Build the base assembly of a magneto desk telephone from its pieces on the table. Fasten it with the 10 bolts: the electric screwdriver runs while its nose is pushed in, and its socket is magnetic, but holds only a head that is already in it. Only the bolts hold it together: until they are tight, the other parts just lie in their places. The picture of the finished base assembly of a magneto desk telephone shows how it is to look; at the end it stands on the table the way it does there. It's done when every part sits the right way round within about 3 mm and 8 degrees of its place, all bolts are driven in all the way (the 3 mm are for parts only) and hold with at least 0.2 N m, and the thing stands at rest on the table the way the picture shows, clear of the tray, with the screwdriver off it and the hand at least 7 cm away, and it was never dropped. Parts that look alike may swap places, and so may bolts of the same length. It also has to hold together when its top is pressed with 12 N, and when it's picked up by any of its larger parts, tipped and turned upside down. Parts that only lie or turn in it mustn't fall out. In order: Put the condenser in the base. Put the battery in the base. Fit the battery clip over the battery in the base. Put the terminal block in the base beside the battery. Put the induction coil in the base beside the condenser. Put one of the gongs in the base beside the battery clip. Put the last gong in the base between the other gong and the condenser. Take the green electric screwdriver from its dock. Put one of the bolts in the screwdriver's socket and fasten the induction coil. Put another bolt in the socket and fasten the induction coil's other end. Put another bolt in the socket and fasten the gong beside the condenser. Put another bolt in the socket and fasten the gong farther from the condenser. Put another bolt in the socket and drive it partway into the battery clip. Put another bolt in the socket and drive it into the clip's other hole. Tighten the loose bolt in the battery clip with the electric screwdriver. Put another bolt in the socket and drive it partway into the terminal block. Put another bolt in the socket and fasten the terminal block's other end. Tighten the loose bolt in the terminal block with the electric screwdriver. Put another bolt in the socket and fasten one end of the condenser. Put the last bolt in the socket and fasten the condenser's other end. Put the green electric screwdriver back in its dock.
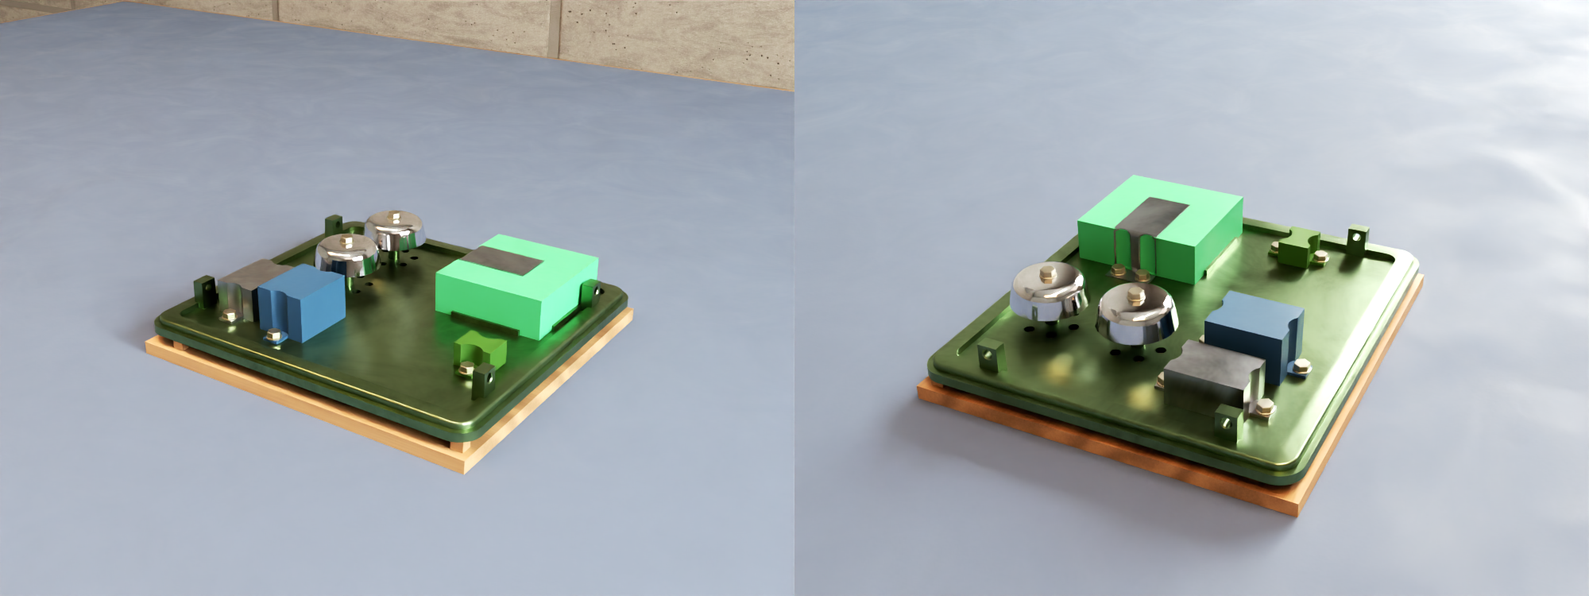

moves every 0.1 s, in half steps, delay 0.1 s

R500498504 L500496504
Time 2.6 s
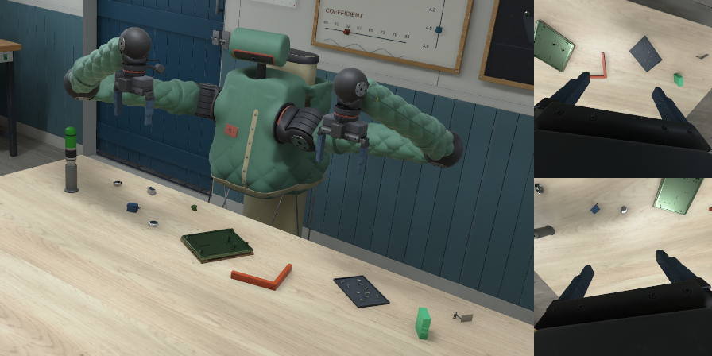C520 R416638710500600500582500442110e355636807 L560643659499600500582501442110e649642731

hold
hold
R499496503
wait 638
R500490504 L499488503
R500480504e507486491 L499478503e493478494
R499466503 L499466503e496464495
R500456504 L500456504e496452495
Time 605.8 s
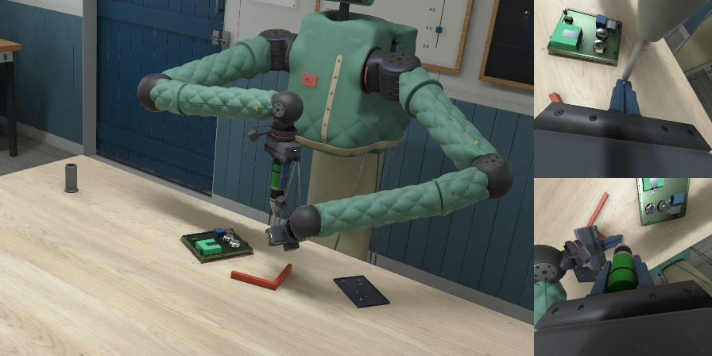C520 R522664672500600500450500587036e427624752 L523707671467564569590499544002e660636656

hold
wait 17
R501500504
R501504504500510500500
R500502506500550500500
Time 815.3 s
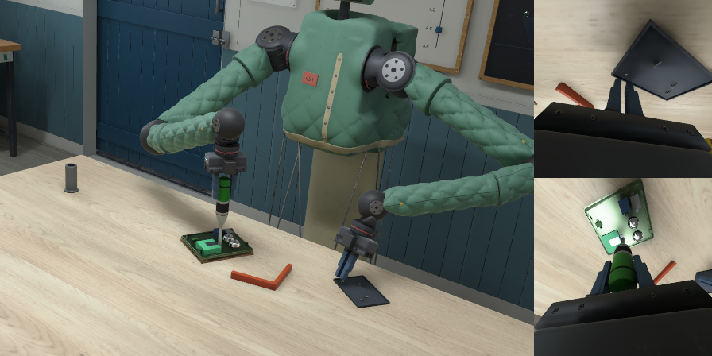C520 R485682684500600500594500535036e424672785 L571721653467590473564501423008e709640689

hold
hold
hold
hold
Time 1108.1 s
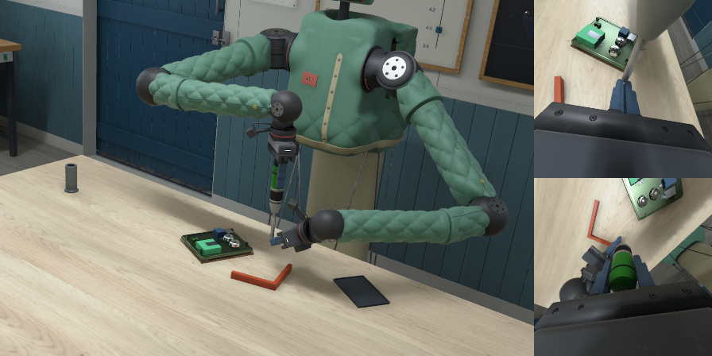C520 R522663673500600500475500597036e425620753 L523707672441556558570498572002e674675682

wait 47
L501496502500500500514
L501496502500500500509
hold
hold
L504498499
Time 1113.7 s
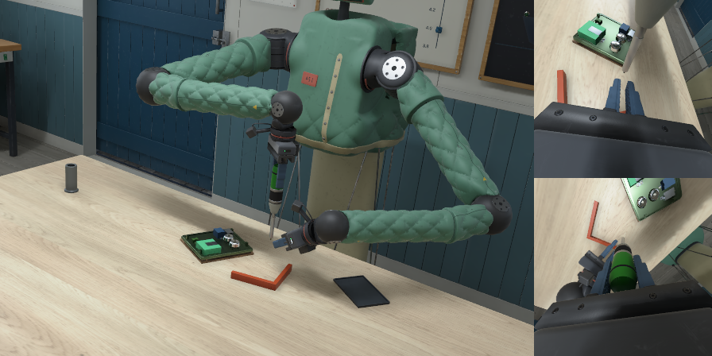C520 R522663673500600501475499597036e425620753 L527707669442558557570498572011e676673682

R458494551 L563480501464500465500
R437510573 L557474518457500457500
R426516584 L556472523453500454500
R428516583 L560472521456500455500
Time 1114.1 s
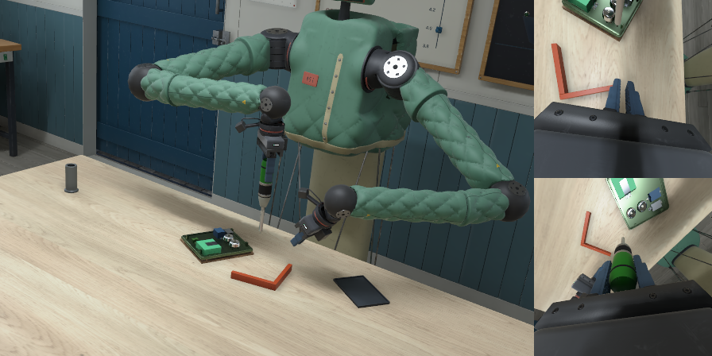C520 R512664684500600500475500597036e417619761 L540703669460583539569499572011e684660678

R431516580e442510581 L563472518456500455500
R437518573 L558474516459500458500
R441518562 L548476513464502463500
R456518546 L534480510473502470500
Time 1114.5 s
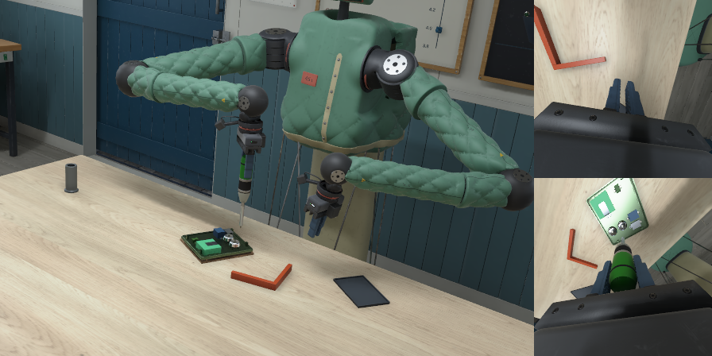C520 R499668699500600500475500597036e405621779 L552698672487598512569501573011e685651674

R472516526 L523486508481500480500
R487512512 L512492508489500489500
R497504503 L506496504496500495500
hold
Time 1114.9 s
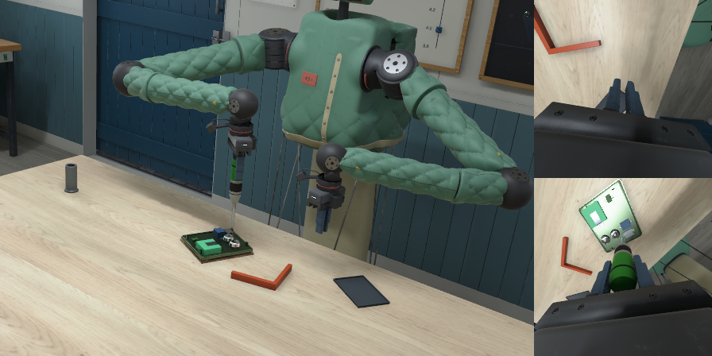C520 R493672703500600500475499597036e400624787 L557696673499600499569501572011e683649672

hold
hold
hold
hold
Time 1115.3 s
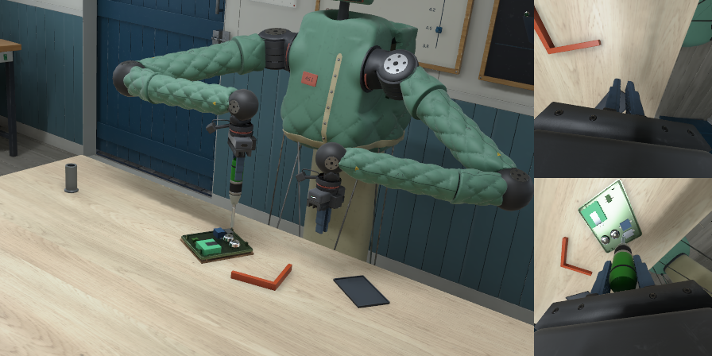C520 R493672703499600501475499597036e400624787 L557696673500600500569501572011e682650672

hold
hold
hold
hold
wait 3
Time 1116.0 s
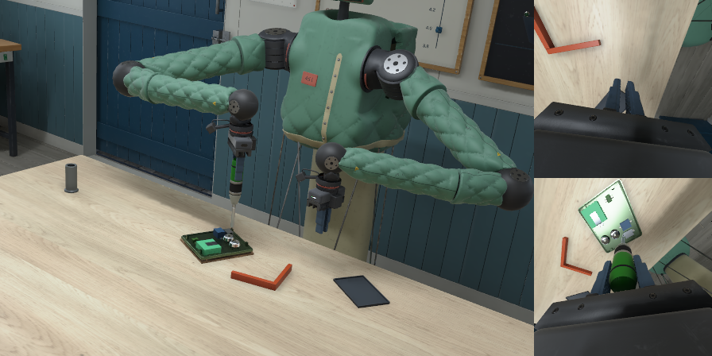C520 R493672703500600501475499597036e400624787 L557696673500600500569500572011e682650672

hold
hold
hold
hold
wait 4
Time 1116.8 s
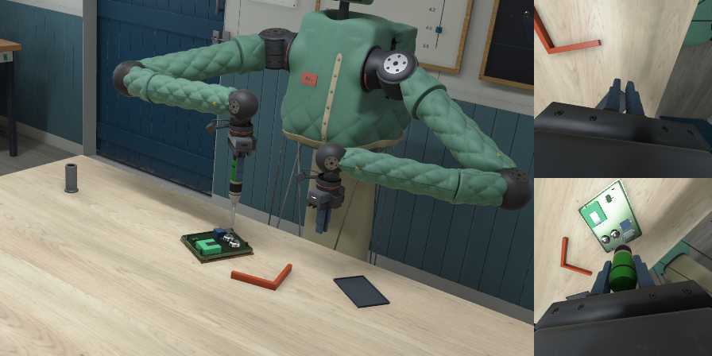C520 R493672703499600501475499597036e400624787 L557696673500600500569500572011e682650672

hold
hold
hold
hold
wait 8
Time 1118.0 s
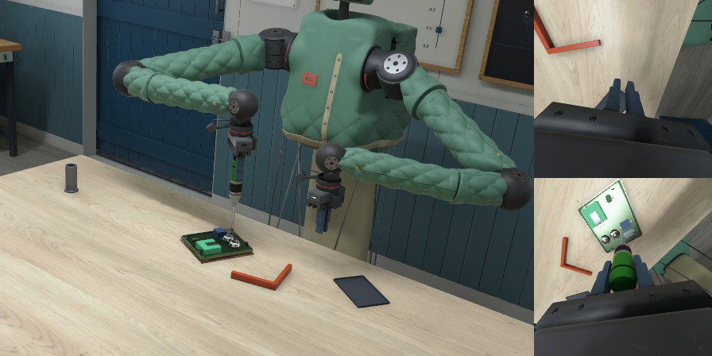C520 R493672703499600501475499597036e400624787 L557696673500600500569500572011e682650672

hold
hold
hold
hold
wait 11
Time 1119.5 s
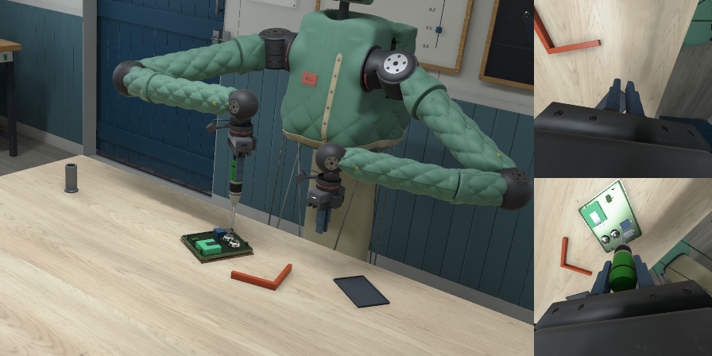C520 R493672703499600501475499597036e400624787 L557696673500600500569500572011e682650672

hold
hold
hold
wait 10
R500500504
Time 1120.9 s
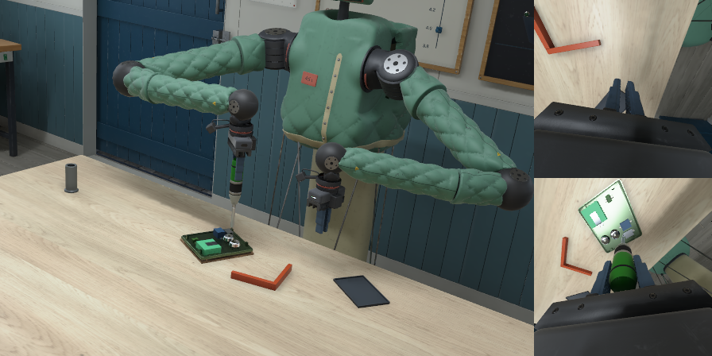C520 R493672703500600501475499597036e400624787 L557696673500600500569500572011e682650672

R501512502
R501520502
R499524503
R500518504
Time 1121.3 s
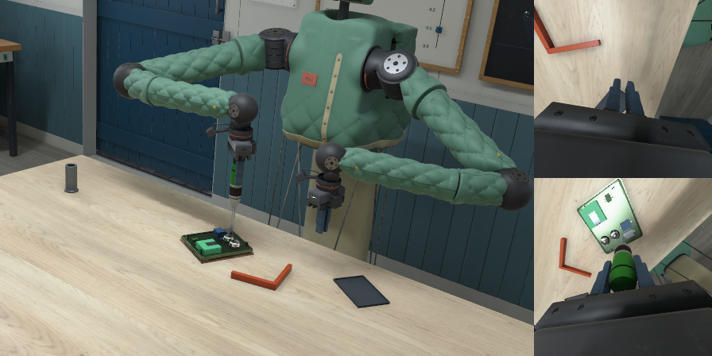C520 R493676703499600501475499597036e401625787 L557696673500600500569500572011e682650672

R499510507
R499500507
R498496505
hold
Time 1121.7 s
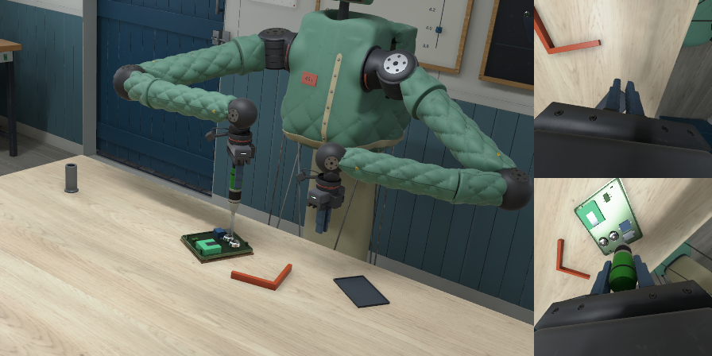C520 R493679704500600501475499597036e400627788 L557696673500600500569501572011e682650672

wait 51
R499498503
R501500502
R501502502
R501502504
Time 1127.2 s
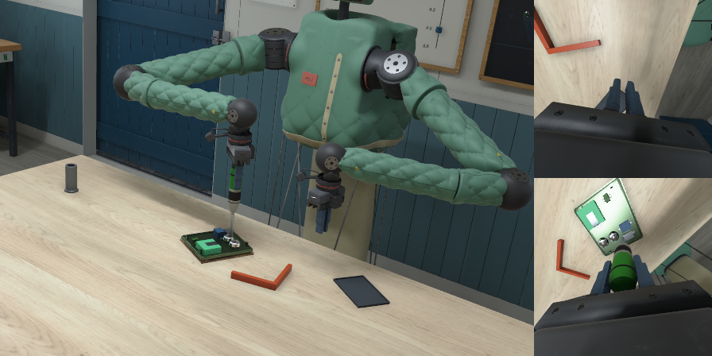C520 R493679704500600500475499597036e401628788 L557696673500600500569501572011e682650672

R500502504
hold
hold
R499498503 L499496503
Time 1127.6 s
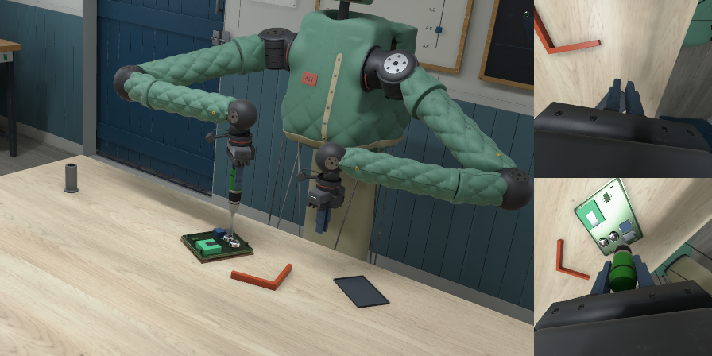C520 R493680704499600500475500597036e401628789 L557696673500600500569501572011e682650672

hold
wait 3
R500496504
hold
R501498502
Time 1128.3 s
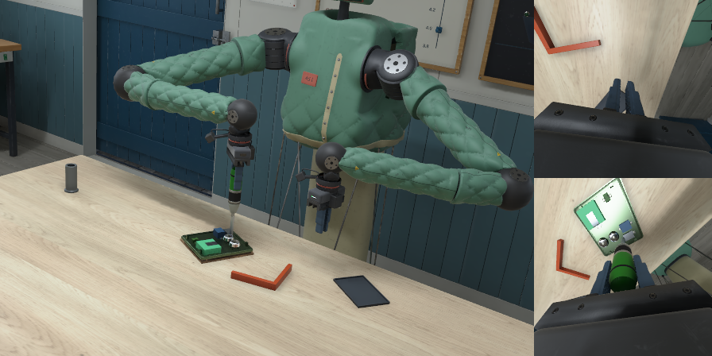C520 R493680704500600500475500597036e400628789 L557696673500600500569501572011e682650672

hold
hold
R500496504
hold
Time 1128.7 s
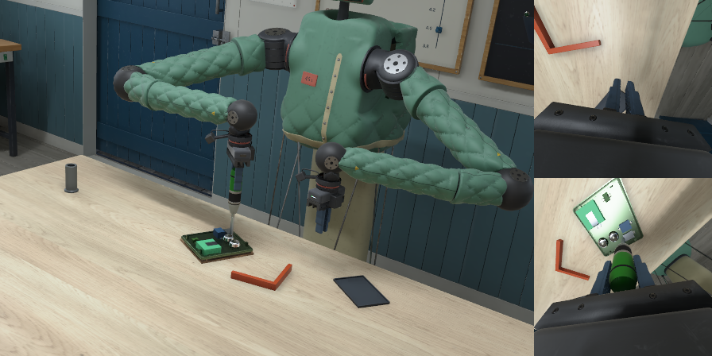C520 R493680704500600501475499597036e401628788 L557696673500600500569500572011e682650672

hold
hold
hold
Re515558505
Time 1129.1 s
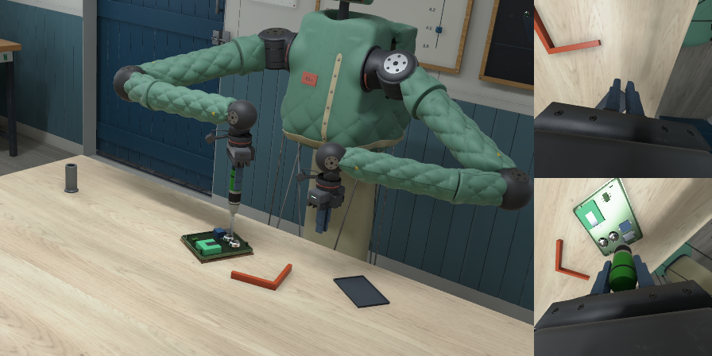C520 R493680704500600500475499597036e401628789 L557696673500600500569501572011e682650672

hold
hold
R499496503
R501498502
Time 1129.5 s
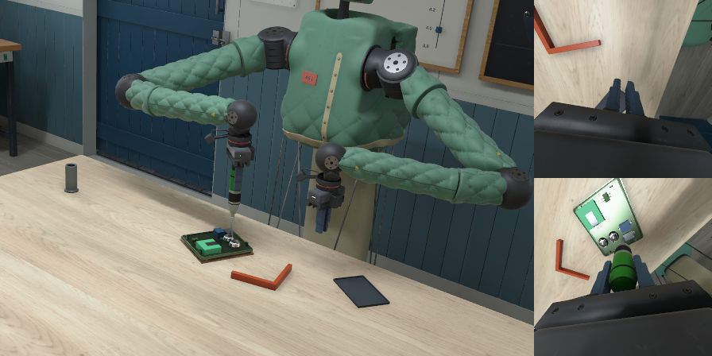C520 R493680704500600500475500597036e402635790 L557696673500600500569501572011e682649672

R501498502
R501498502
R499498503
R499500503
hold
R499498503
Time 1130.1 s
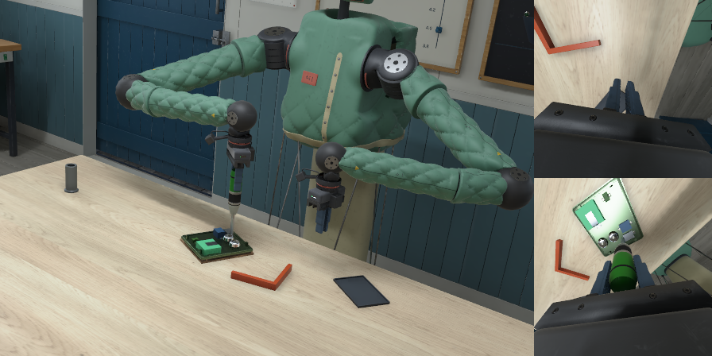C520 R493681704500600501475499597036e402636790 L557696673500600500569501572011e682649672

hold
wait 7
Re511534500
hold
R501502504
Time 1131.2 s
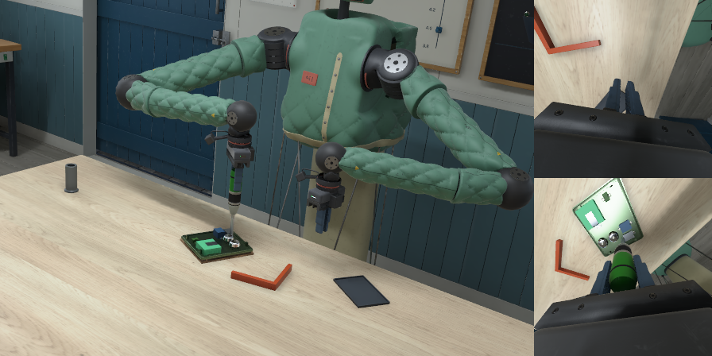C520 R493681704500600501475499597036e403638790 L557696673500600500569501572011e682649672

R499504503
R499506503
R499504503
R499506503
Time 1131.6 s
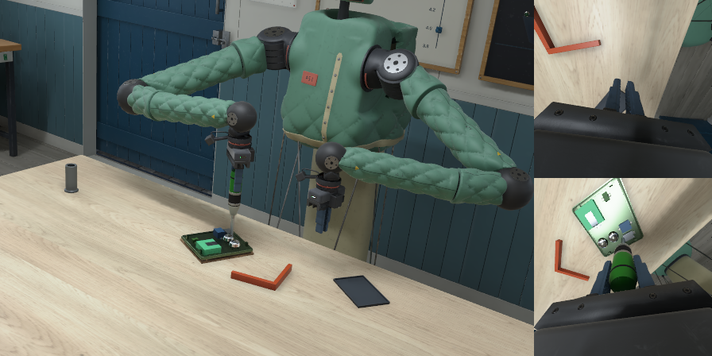C520 R493681704500600501475499597036e403640790 L557696673500600500569501572011e682649672

R499506503
R499506503
R499506503
hold
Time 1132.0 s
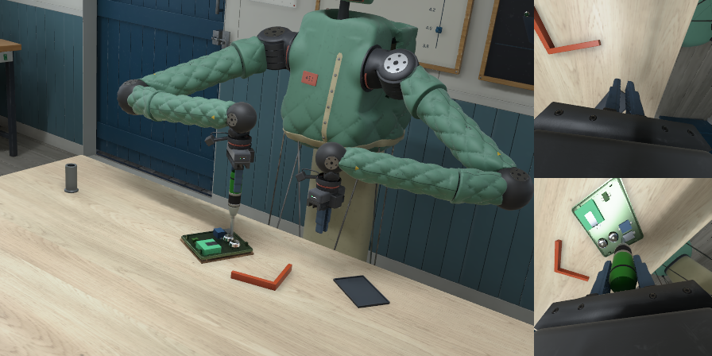C520 R493682704500600501475499597036e403640790 L557696673500600500569501572011e682649672

R499508503
hold
hold
R499508503
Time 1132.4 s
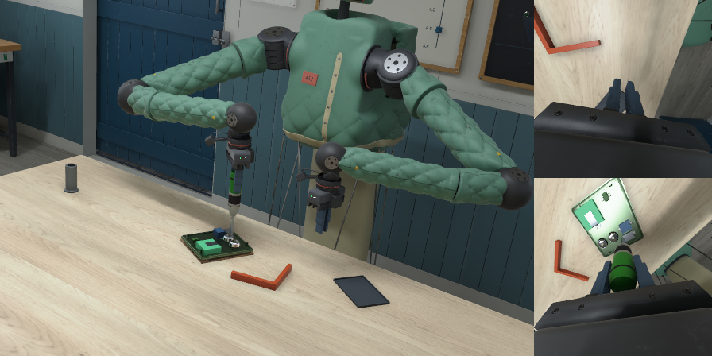C520 R493682704500600501475499597036e403640790 L557696673500600500569501572011e682649672

hold
hold
R500508504
hold
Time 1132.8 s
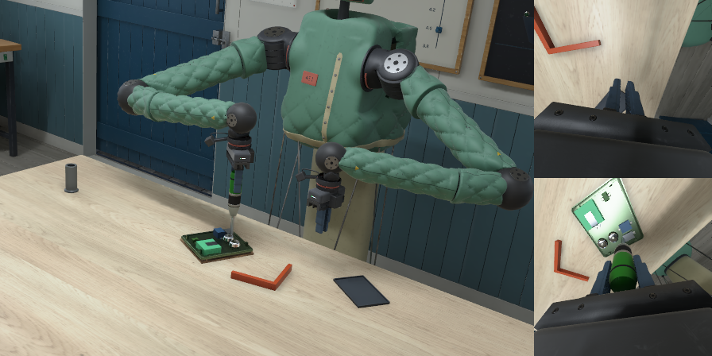C520 R493682704500600501475499597036e403640790 L557696673500600500569501572011e682650672

R499508503
hold
hold
hold
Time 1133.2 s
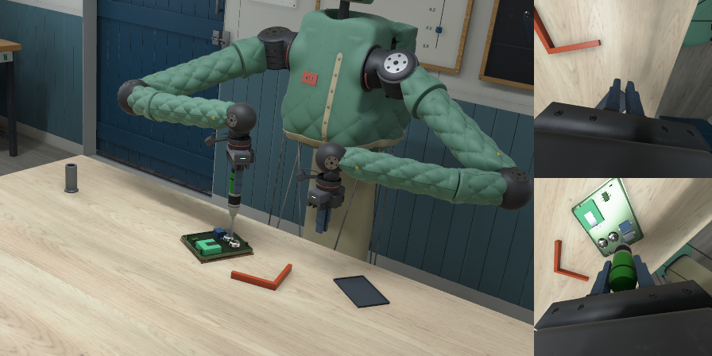C520 R493682704500600501475499597036e403640791 L557696673500600500569501572011e682649672

R500508504
hold
hold
R499508503
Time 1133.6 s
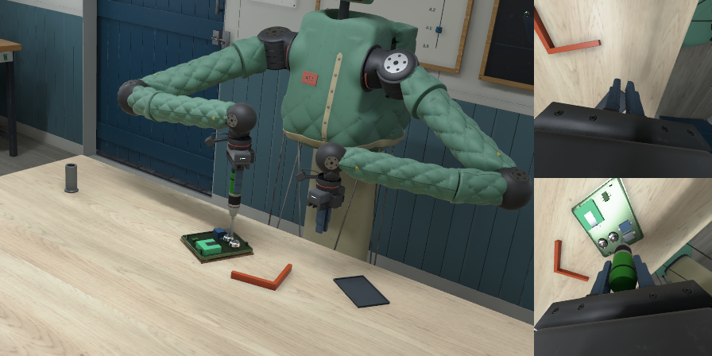C520 R493682704500600500475499597036e403640791 L557696673500600500569501572011e682649672

hold
hold
hold
hold
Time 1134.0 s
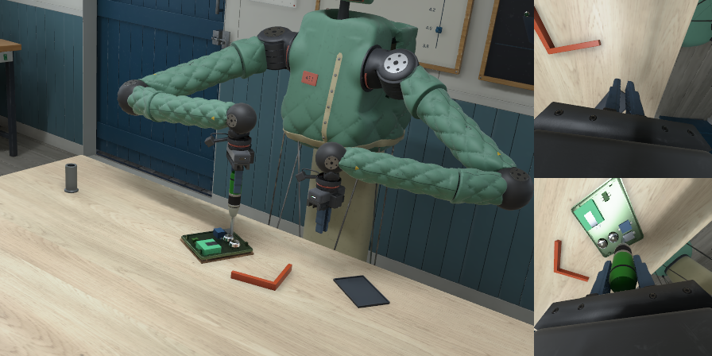C520 R493683704500600501475499597036e403641791 L557696673500600500569501572011e682649672

hold
hold
hold
Re517552506
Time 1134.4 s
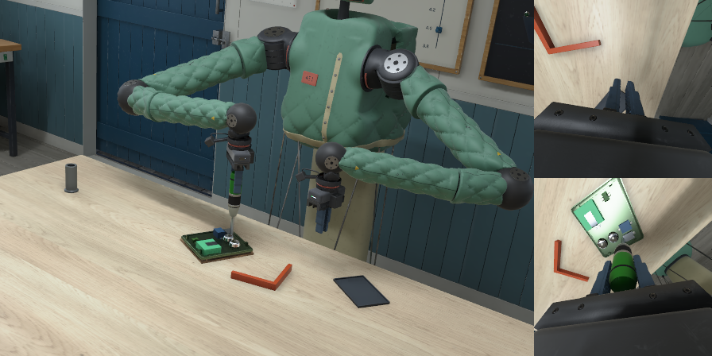C520 R493683704500600501475499597036e403641791 L557696673500600500569501572011e682649672

hold
R500498504
R498472505e496484495
R499460507e490464491
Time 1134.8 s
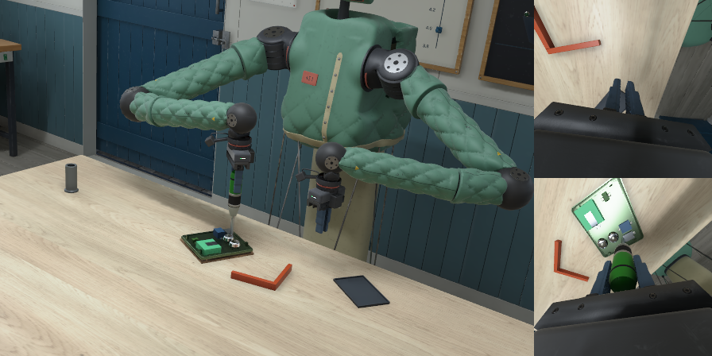C520 R493682704500600500475499597036e405646791 L557696673500600500569500572011e682649672

R500468506
R500486504
hold
hold
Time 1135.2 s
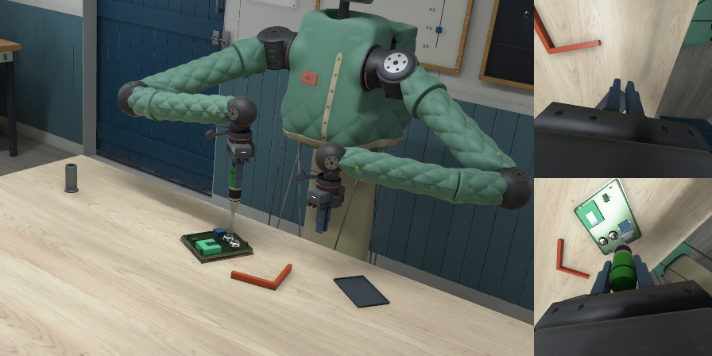C520 R493678705499600501475499597036e404641790 L557696673500600500569501572011e682649672

hold
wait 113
R501484502
R499470503
R475462512
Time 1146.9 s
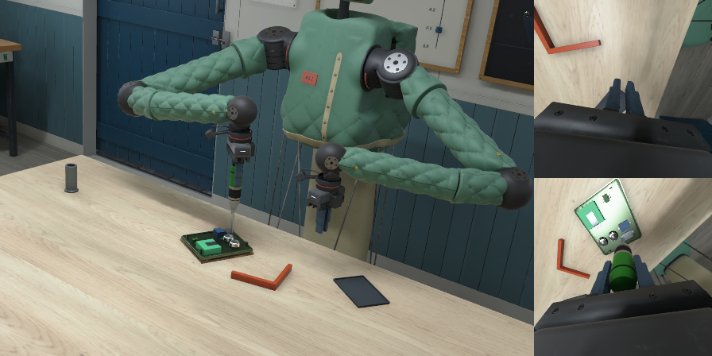C520 R493676704499600501475499597036e404641790 L557696673500600500569500572011e682649672

R443462529
R416468542
R405476549
R405480553
